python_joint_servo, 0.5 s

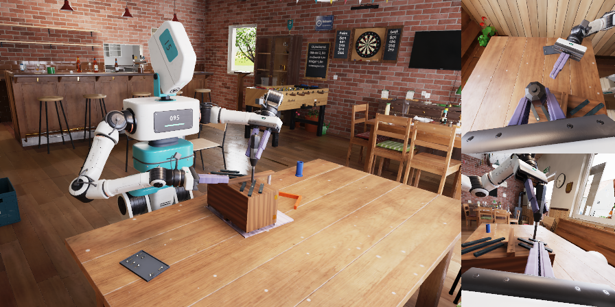R joints 28 38 -39 113 -91 29 -39, 499 14 990, 42 90 -11, 91 -42 0, 2. L joints 84 40 -56 86 -79 89 153, 540 120 1084, 14 -56 -82, -97 -26 1, 34. Torso joints 338. Base. Camera 1385 -744 1457, -72 63 -30, 65 76 4
right.servo_j([0.481, 0.665, -0.688, 1.969, -1.594, 0.505, -0.673])
right.gripper.move(0.002)
left.servo_j([1.472, 0.698, -0.979, 1.506, -1.384, 1.555, 2.669])
left.gripper.move(0.034)
torso.move(0.338)
base.move(0.000, 0.000, 0.000)

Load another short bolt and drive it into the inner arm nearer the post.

right.servo_j([0.515, 0.607, -0.727, 1.930, -1.671, 0.498, -0.623])
right.gripper.move(0.000)
left.servo_j([1.598, 0.620, -0.968, 1.445, -1.353, 1.632, 2.746])
left.gripper.move(0.024)
